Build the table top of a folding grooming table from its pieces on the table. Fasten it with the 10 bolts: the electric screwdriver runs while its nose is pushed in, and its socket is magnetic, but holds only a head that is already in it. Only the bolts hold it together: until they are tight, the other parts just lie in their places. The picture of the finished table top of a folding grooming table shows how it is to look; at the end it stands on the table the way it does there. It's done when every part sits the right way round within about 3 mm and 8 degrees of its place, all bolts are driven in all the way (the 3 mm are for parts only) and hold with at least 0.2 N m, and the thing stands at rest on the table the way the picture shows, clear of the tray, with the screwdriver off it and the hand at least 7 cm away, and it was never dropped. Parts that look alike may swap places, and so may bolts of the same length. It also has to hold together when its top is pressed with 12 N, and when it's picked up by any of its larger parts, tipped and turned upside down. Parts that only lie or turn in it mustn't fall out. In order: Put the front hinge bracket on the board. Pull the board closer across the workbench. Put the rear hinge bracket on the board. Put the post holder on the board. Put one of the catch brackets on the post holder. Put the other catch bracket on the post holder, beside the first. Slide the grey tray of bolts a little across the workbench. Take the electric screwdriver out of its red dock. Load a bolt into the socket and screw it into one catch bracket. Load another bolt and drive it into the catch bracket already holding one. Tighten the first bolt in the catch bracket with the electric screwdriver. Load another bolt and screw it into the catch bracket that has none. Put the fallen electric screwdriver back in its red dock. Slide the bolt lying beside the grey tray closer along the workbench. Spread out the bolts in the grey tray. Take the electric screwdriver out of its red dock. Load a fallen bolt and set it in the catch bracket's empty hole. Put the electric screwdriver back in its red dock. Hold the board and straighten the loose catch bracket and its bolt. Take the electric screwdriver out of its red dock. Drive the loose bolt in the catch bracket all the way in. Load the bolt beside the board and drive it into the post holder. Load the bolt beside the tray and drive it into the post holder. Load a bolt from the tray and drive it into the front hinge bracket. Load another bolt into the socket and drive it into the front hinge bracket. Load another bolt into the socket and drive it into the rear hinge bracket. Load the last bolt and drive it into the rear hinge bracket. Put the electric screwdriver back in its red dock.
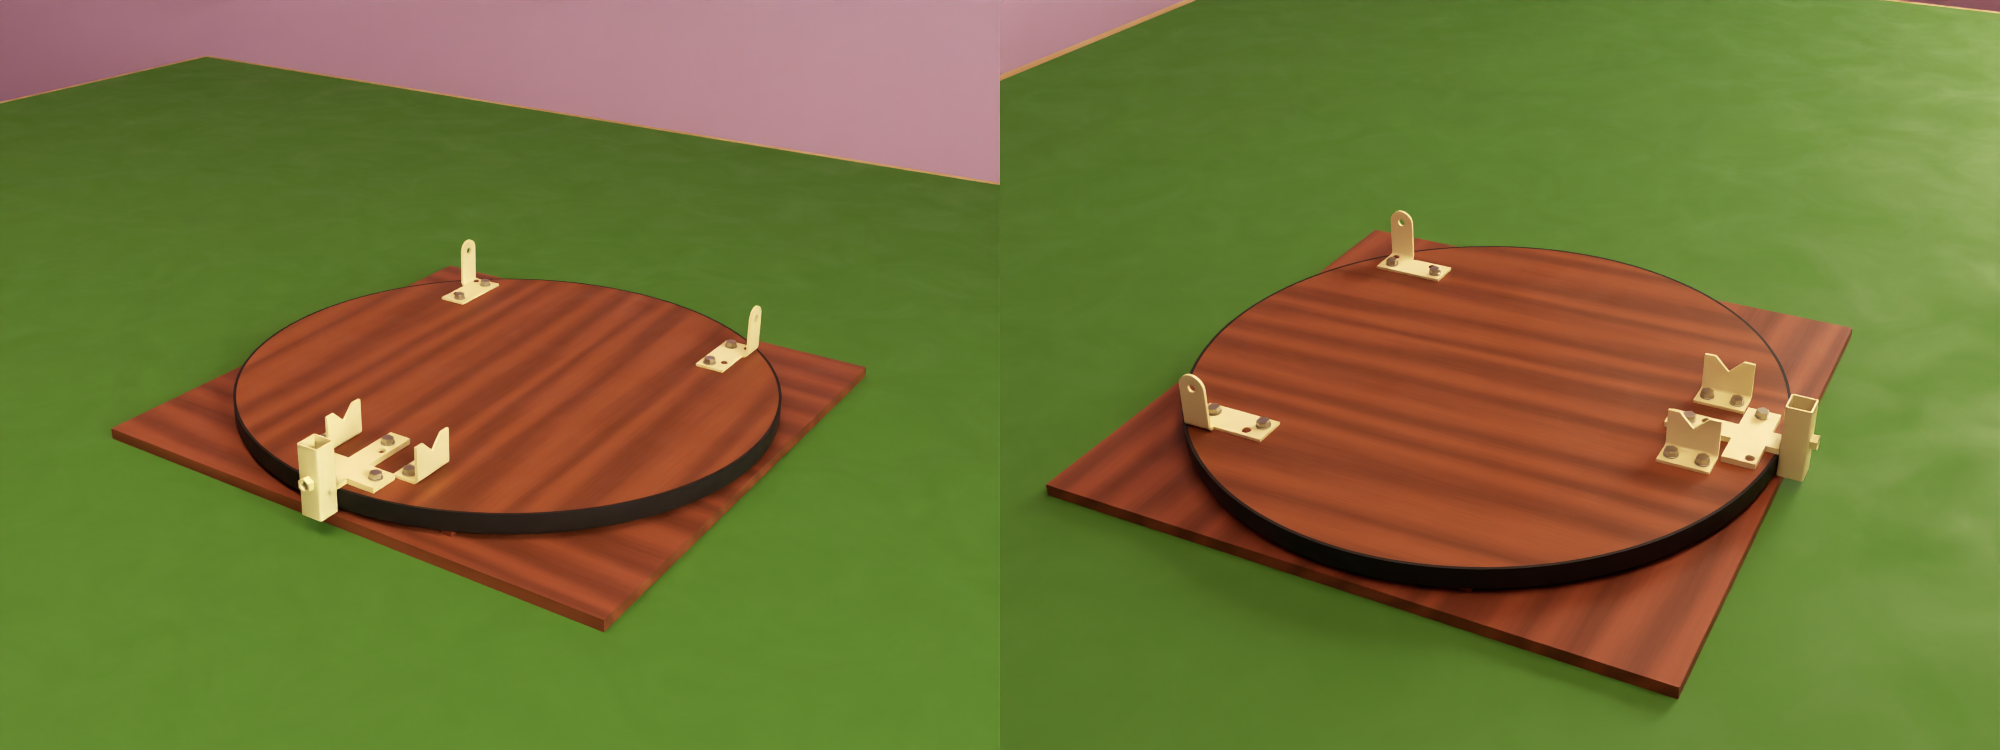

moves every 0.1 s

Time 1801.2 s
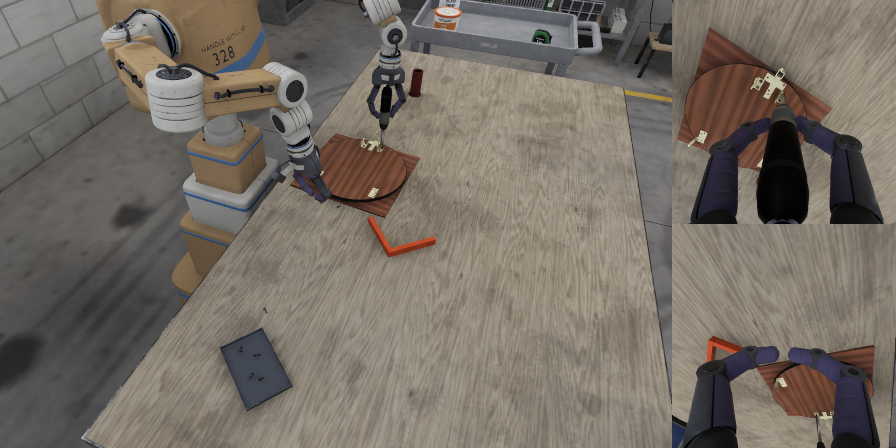C545 R486673450517599503433509574009t500487630i500512630e430590419 L534667536500600498599500515023t500519646i500479646e505580583

hold
hold
hold
hold
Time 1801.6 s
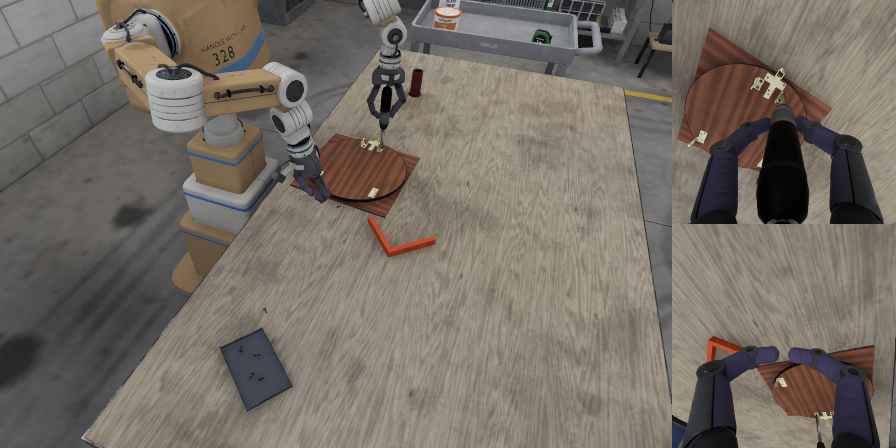C545 R486673450517599503433509574009t500487630i500512630e430590419 L534667536500600498599500515023t500519646i500479646e505580583

hold
hold
hold
hold
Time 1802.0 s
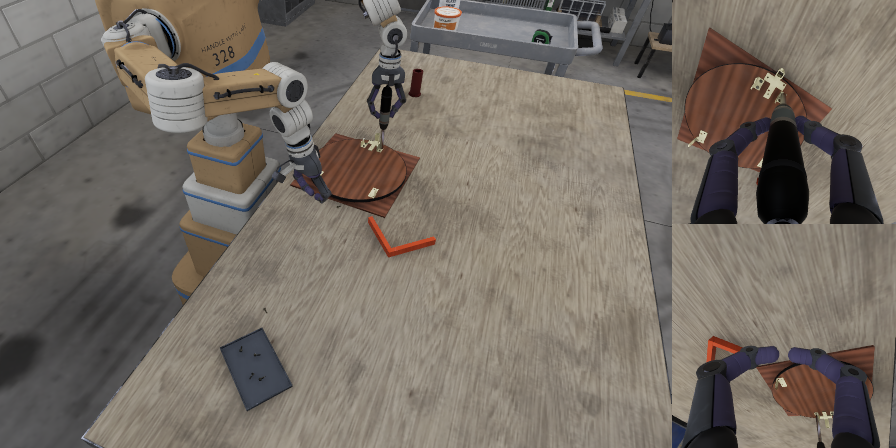C545 R486673450517599503433509574009t500487630i500512630e430590419 L534667536500600498599500515023t500519646i500479646e505580583

hold
hold
hold
hold
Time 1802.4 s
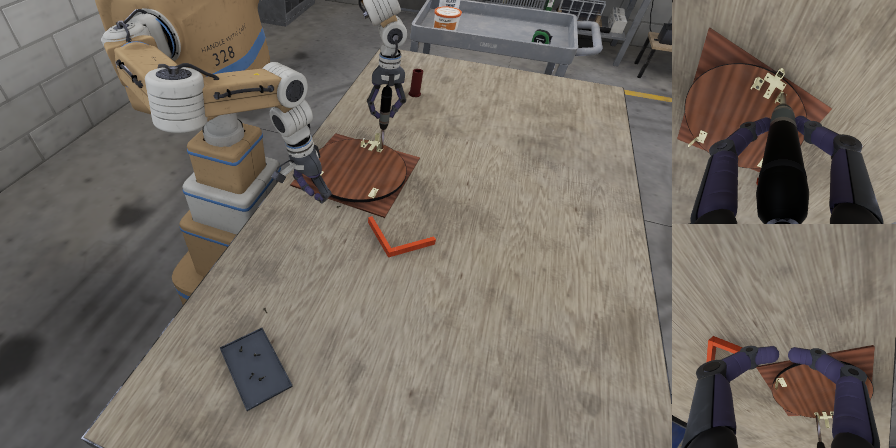C545 R486673450517599503433509574009t500487630i500512630e430590419 L534667536500600498599500515023t500519646i500479646e505580583

hold
hold
hold
hold
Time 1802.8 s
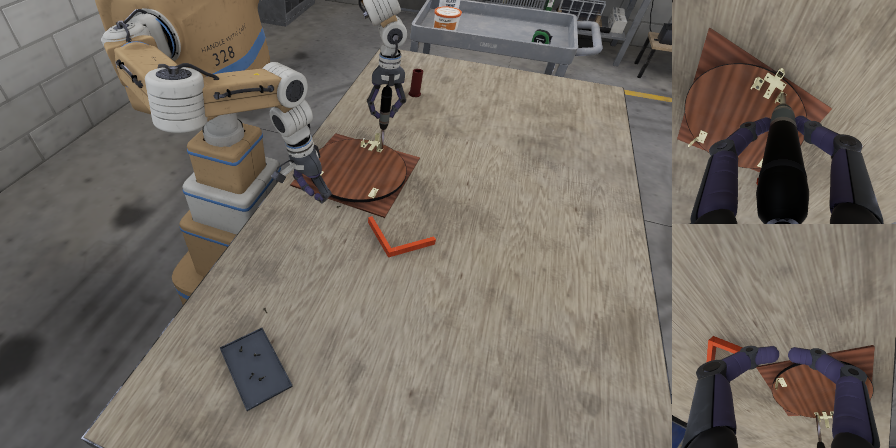C545 R486673450517599503433509574009t500487630i500512630e430590419 L534667536500600498599500515023t500519646i500479646e505580583

hold
hold
hold
hold
hold
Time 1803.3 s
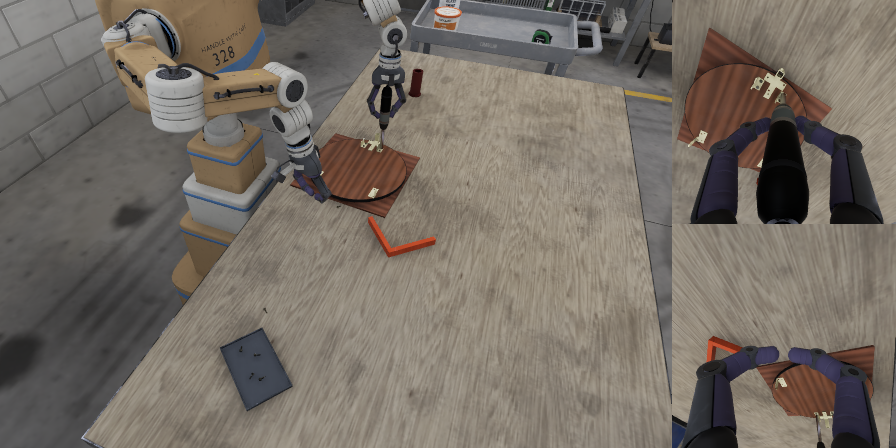C545 R486673450517599503433509574009t500487630i500512630e430590419 L534667536500600498599500515023t500519646i500479646e505580583

hold
hold
hold
hold
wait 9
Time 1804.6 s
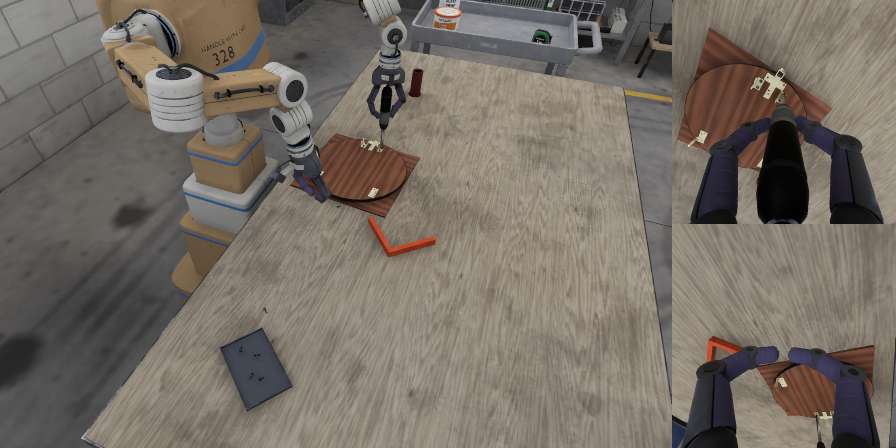C545 R486673450517599503433509574009t500487630i500512630e430590419 L534667536500600498599500515023t500519646i500479646e505580583

hold
hold
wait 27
L498505502
L499502502
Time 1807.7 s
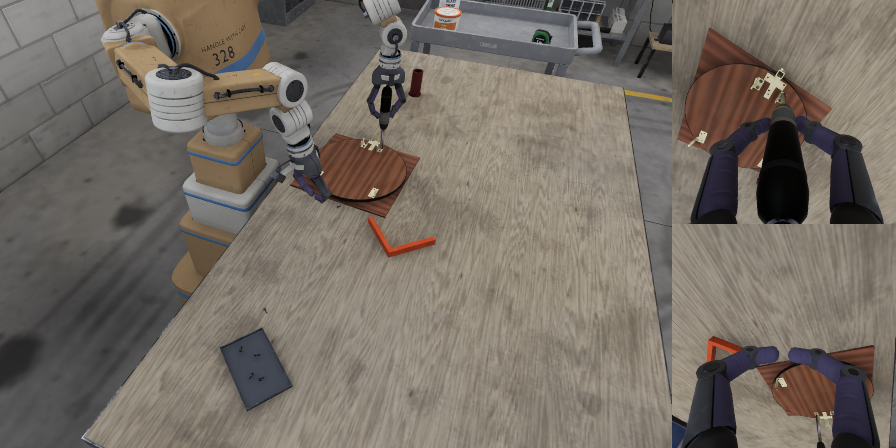C545 R486673450517599503433509574009t500487630i500512630e430590419 L534667536500600498599500515023t500519646i500479646e505580583

L499498502
L499493502
L498488501
L497483498
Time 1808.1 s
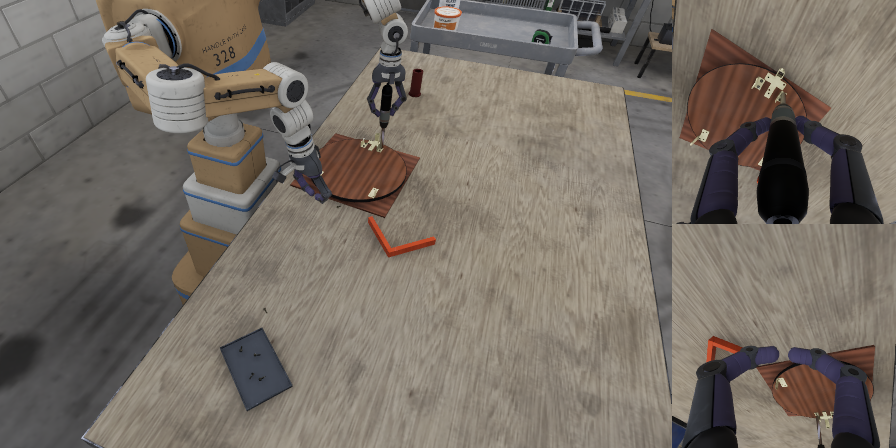C545 R486673450517599503433509574009t500487630i500512630e430590419 L534665536500600498599500515023t500520646i500479646e504578583

L496480494
L496484492
L496489493
hold
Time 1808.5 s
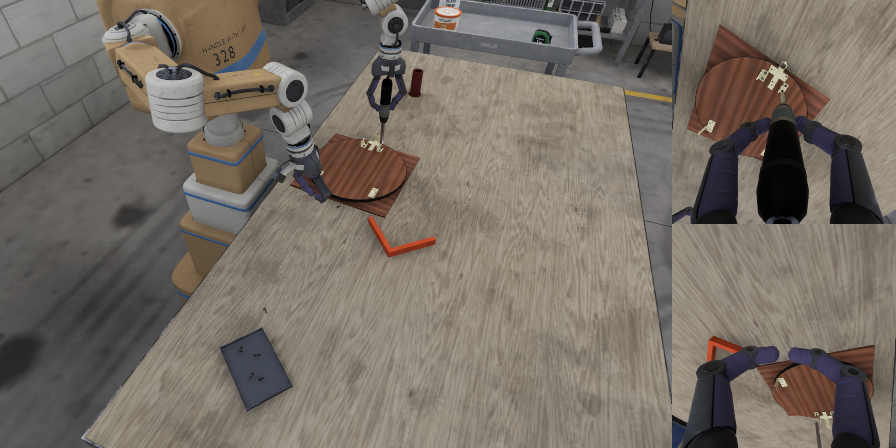C545 R486673450517599503433509574009t500487630i500512630e430590419 L533659533500600498599500515023t500520646i500479646e502575579

L498497501
hold
hold
hold
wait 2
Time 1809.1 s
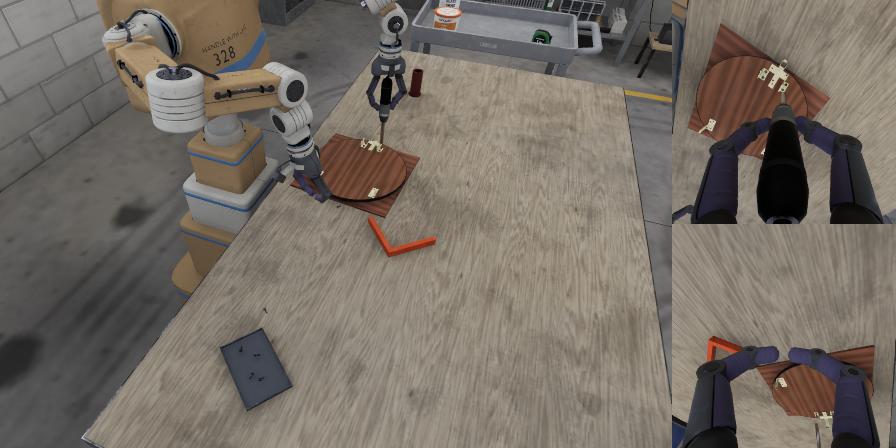C545 R486673450517599503433509574009t500487630i500512630e430590419 L533659533500600498599500515023t500520646i500479646e502575579

hold
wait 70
L498500502
L498503502t500476490
L497504503
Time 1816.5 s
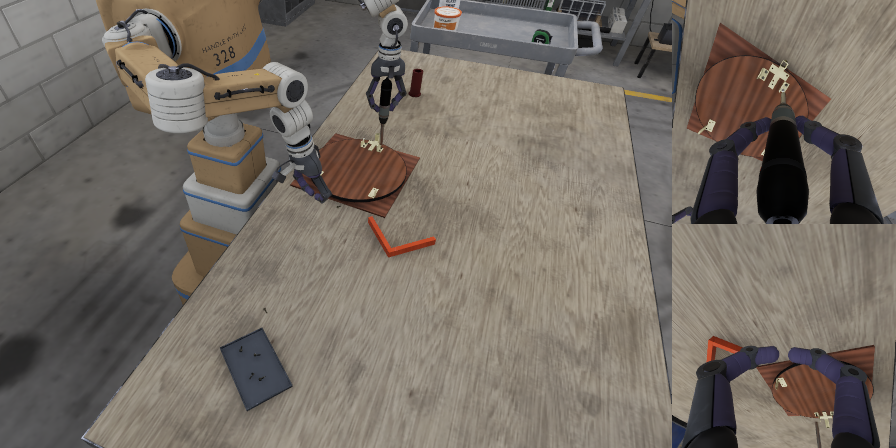C545 R486673450517599503433509574009t500487630i500512630e430590419 L533660533500600498599500515023t500520646i500479646e502576579

L497503503
L498503503t500476489
L498504502
L498504502
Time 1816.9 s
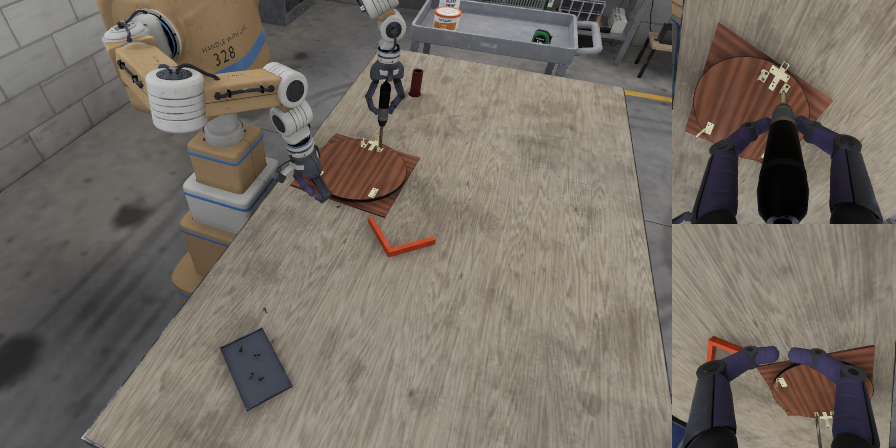C545 R486673450517599503433509574009t500487630i500512630e430590419 L532662533500600498599500515023t500520646i500479646e503577580

L499504502
L499504502
L499503502
L499502502
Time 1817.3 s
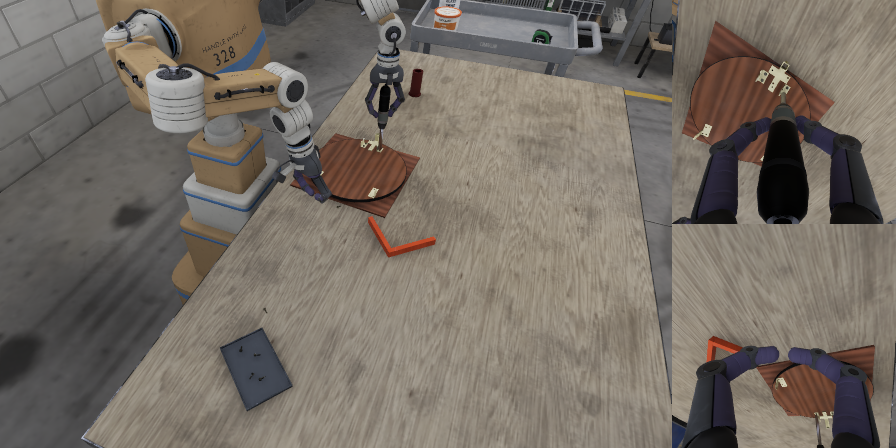C545 R486673450517599503433509574009t500487630i500512630e430590419 L532665533500600498599500515023t500520646i500479646e503578580

L499502502
L499502502
L499502502
L499502501
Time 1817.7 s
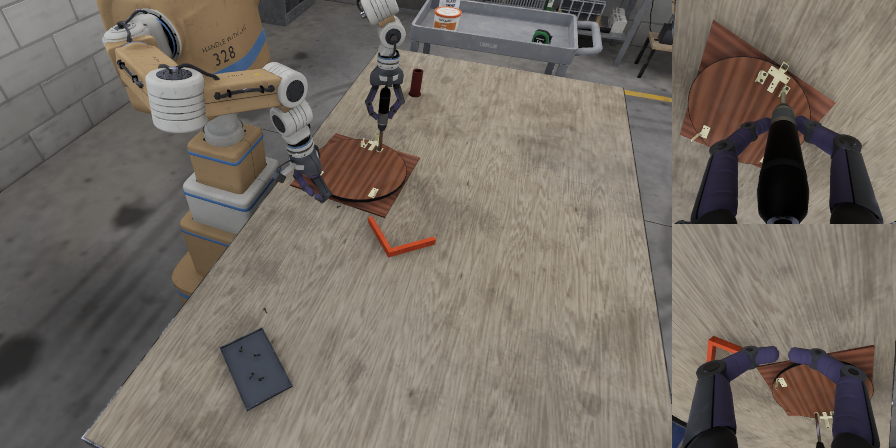C545 R486673450517599503433509574009t500487630i500512630e430590419 L532666533500600498599500515023t500520646i500479646e503579580

L499501502
L499501503
hold
L498501502
hold
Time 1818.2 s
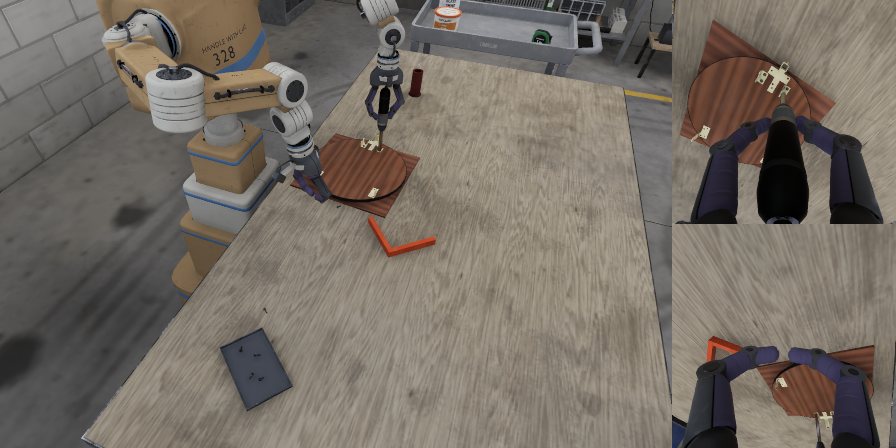C545 R486673450517599503433509574009t500487630i500512630e430590419 L532666533500600498599500515023t500520646i500479646e504580580

L498500502
L498501501
L498502502
L498503502
L499504502
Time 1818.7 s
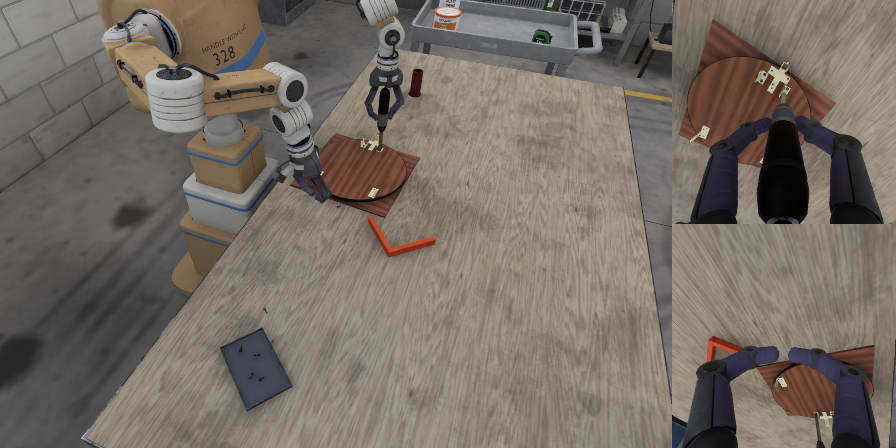C545 R486673450517599503433509574009t500487630i500512630e430590419 L532667533501600498599500516024t500520646i500479646e504580580

L499504502
L498504501
L498505501
L498506501
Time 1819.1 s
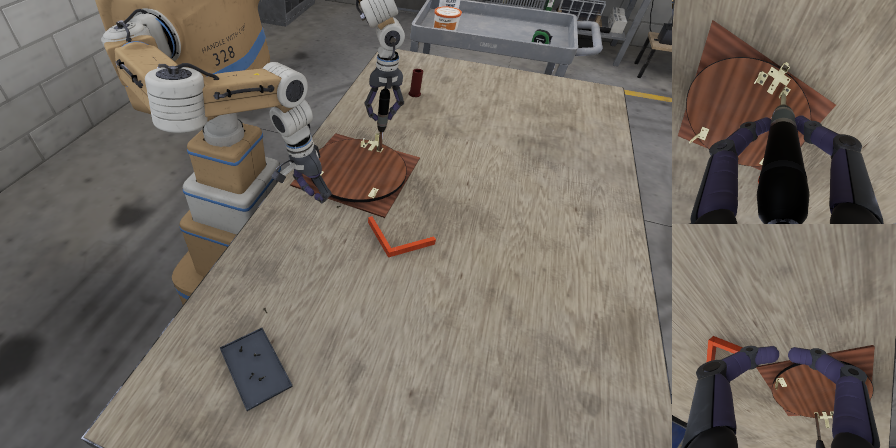C545 R486673450517599503433509574009t500487630i500512630e430590419 L532667533501600498599500516023t500519646i500479646e503580580

L498507501
Lt500476488i500534483
hold
hold
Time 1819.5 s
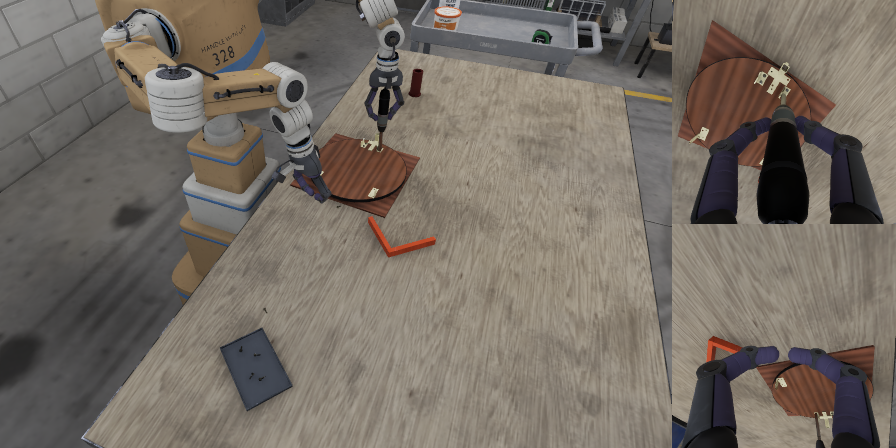C545 R486673450517599503433509574009t500487630i500512630e430590419 L532667533501600498599500515023t500519645i500479646e503580579

Lt500476489
hold
hold
hold
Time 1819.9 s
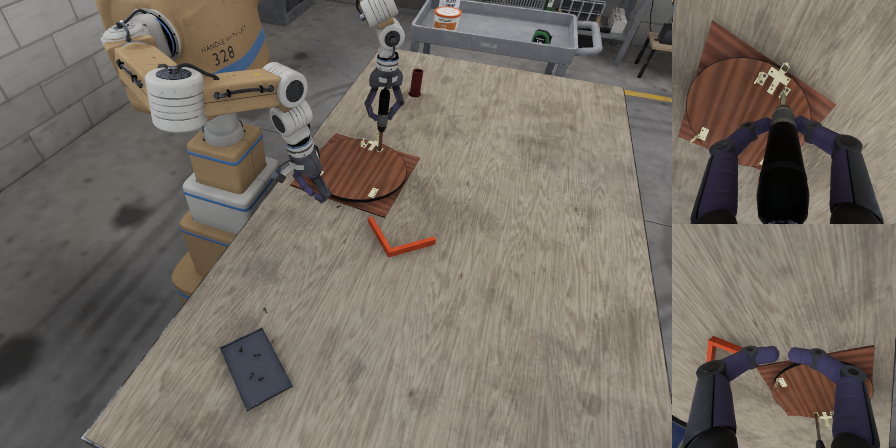C545 R486673450517599503433509574009t500487630i500512630e430590419 L532667533501600498599500515023t500519645i500479646e503580579

hold
hold
hold
hold
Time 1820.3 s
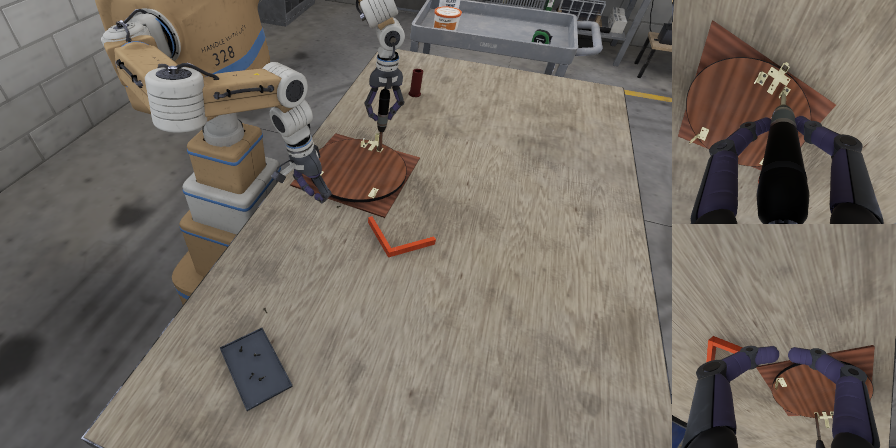C545 R486673450517599503433509574009t500487630i500512630e430590419 L532667533501600498599500515023t500519645i500479646e503580579

hold
hold
hold
hold
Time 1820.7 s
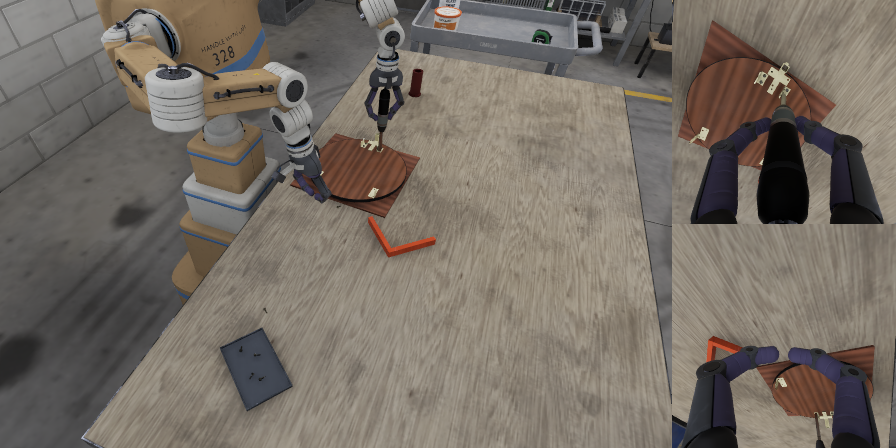C545 R486673450517599503433509574009t500487630i500512630e430590419 L532667533501600498599500515023t500519645i500479646e503580579

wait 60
L498507501t500478491i500531486
Lt500490496i500515495
Lt500501500i500500501
Lt500503500i500498500
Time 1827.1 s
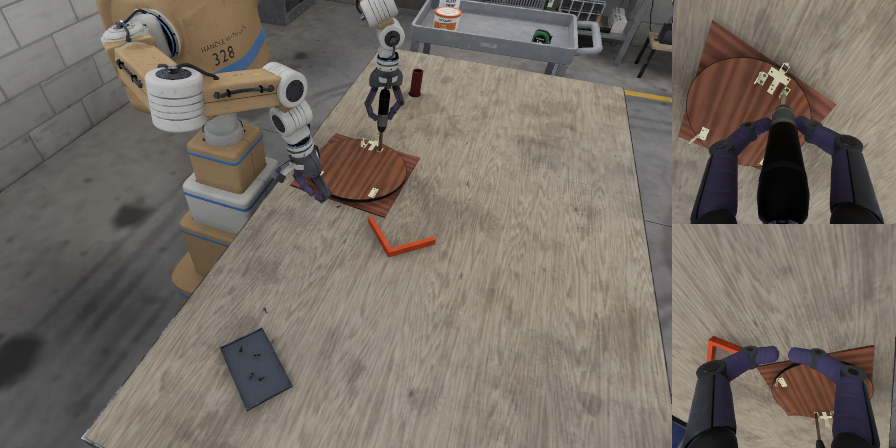C545 R486673450517599503433509574009t500487630i500512630e430590419 L532667533501600498599500515024t500520646i500479646e503581579

Lt500503500i500497500
L499507502
hold
hold
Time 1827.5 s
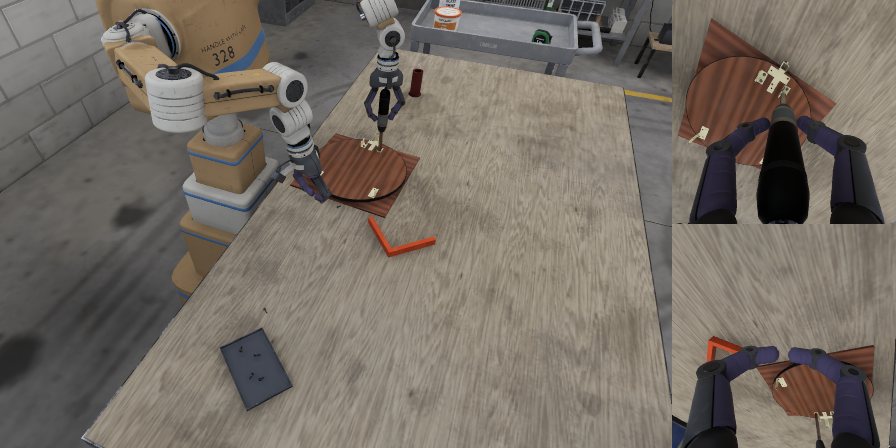C545 R486673450517599503433509574009t500487630i500512630e430590419 L532667533501600498599500515031t500523646i500476646e504581580

Lt500501500
L498507502t500502500
L498507501t500499501i500501501
Lt500496501i500503501
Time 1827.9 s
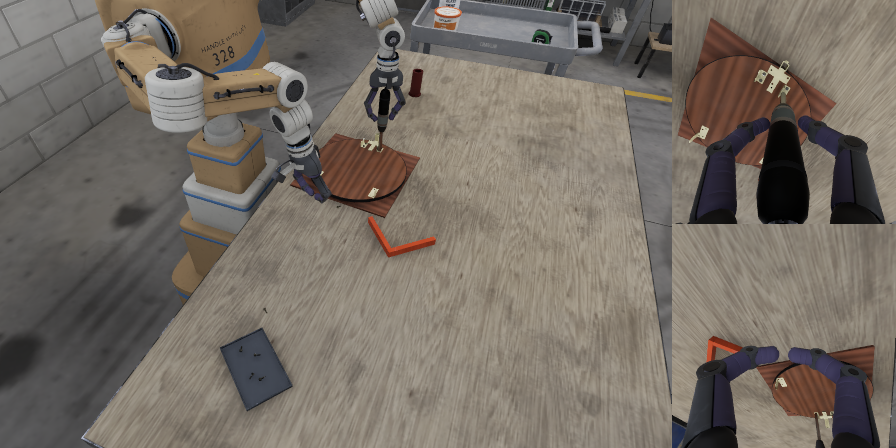C545 R486673450517599503433509574009t500487630i500512630e430590419 L532667533501600497599500515032t500525646i500476646e504581580

Li500504500
Lt500494500i500505500
Lt500493497i500509497
Lt500484493i500522491
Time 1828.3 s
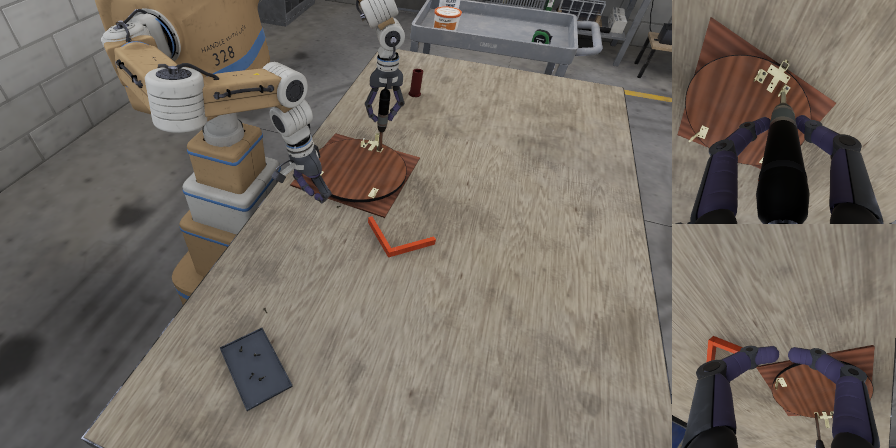C545 R486673450517599503433509574009t500487630i500512630e430590419 L532667533501600497599500515027t500521647i500477647e504581579

Lt500476488i500534483
Lt500475488i500535482
Li500535482
hold
